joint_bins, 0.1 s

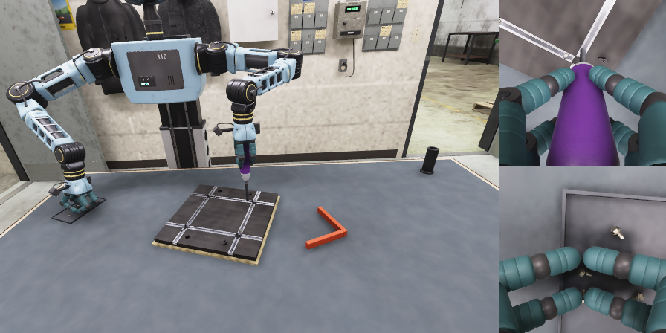R joints 60 58 -100 106 -130 59 -12, 421 -255 0, 18 -5 -98, -26 -97 0, 1, tips 19 -9 108, 19 8 107, -19 9 107, -19 -8 108. L joints 68 78 -77 115 83 -83 50, 410 336 176, 0 -1 -100, -97 -22 0, 10, tips 21 12 130, 19 -14 130, -19 -8 128, -19 8 129. Torso joints 731. Base. Camera 1162 385 548, -89 -4 -46, -2 100 -5

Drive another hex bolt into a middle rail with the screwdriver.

128 128 128 128 128 128 128 0 128 128 128 128 127 127 128 128 128 128 128 128 128 128 128 128 128 128 128 0 128 128 128 128 128 128 128 128 128 128 128 128 128 128 128 128
